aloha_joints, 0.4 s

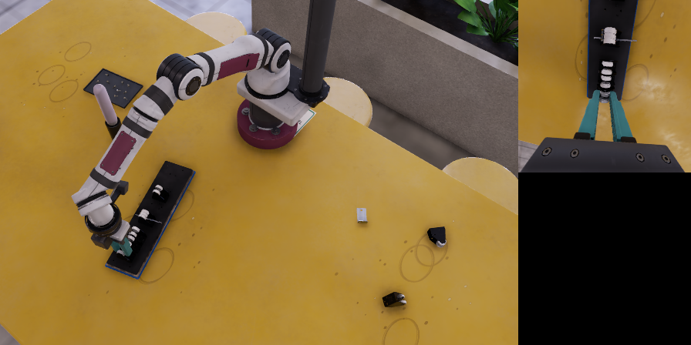R joints 2 58 63 -19 69 -37, 526 -16 825, 0 -1 -100, -29 96 -1, 18. Camera 673 495 1875, -41 -32 -85, -62 79 0
[0.028, 1.004, 1.105, -0.340, 1.205, -0.650, 0.22]

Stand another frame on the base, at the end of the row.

[0.033, 1.007, 1.123, -0.327, 1.188, -0.654, 0.00]
